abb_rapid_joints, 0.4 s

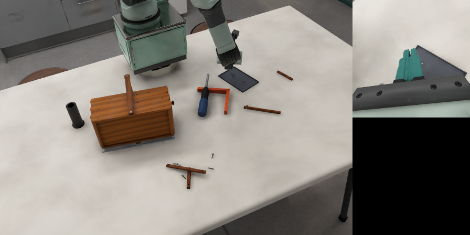R joints -12 60 20 112 36 43 26, 229 260 84, -63 41 -66, 55 84 0, 2. Camera 1240 -337 920, -67 22 -70, 39 92 -8
MoveAbsJ [-11.9,60.2,19.8,112.4,35.5,43.0,25.7], vmax, fine, tool0;
g_MoveTo 1.9;

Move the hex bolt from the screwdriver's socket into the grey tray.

MoveAbsJ [-12.7,61.5,19.6,110.5,35.4,43.4,26.2], vmax, fine, tool0;
g_MoveTo 0.5;
